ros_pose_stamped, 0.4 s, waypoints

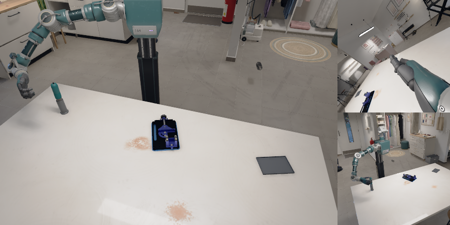R 440 -508 243, 18 97 -17, 98 -19 -5, 0, tips 64 95 80, 23 80 105, 5 84 111, -13 78 105, -32 69 91. Base. Camera 1344 182 886, -75 -2 -66, -2 100 0
pose: {position: {x: 0.4403, y: -0.5083, z: 0.2429}, orientation: {x: -0.600, y: -0.477, z: -0.483, w: 0.424}}
gripper: {position: 0.0000}
thumb: {thumb_x: 0.0643, thumb_y: 0.0953, thumb_z: 0.0802}
index: {index_x: 0.0233, index_y: 0.0804, index_z: 0.1046}
middle: {middle_x: 0.0052, middle_y: 0.0842, middle_z: 0.1111}
ring: {ring_x: -0.0130, ring_y: 0.0784, ring_z: 0.1055}
little: {little_x: -0.0318, little_y: 0.0687, little_z: 0.0909}
base: {forward: 0.0000, left: 0.0000, turn_left: 0.000}

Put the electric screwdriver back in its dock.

pose: {position: {x: 0.4434, y: -0.5129, z: 0.2458}, orientation: {x: -0.599, y: -0.477, z: -0.484, w: 0.424}}
index: {index_x: 0.0235, index_y: 0.0804, index_z: 0.1045}
middle: {middle_x: 0.0053, middle_y: 0.0843, middle_z: 0.1111}
ring: {ring_x: -0.0130, ring_y: 0.0776, ring_z: 0.1060}
little: {little_x: -0.0313, little_y: 0.0681, little_z: 0.0911}
